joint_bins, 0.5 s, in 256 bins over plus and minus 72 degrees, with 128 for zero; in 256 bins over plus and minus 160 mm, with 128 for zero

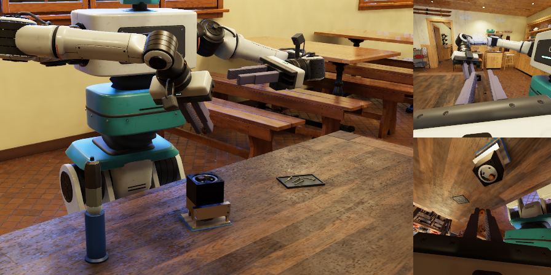R joints 102 35 -100 87 -41 71 -87, 441 -29 978, -29 59 -75, -79 -59 -16, 16. L joints 42 67 -43 113 -21 53 -70, 399 96 1078, 0 -100 0, -98 0 18, 30. Torso joints 308. Base. Camera 1441 -697 1311, -79 54 -29, 56 83 2

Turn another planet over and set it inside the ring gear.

139 96 112 122 90 135 120 0 127 128 128 128 128 128 127 60 130 128 128 128
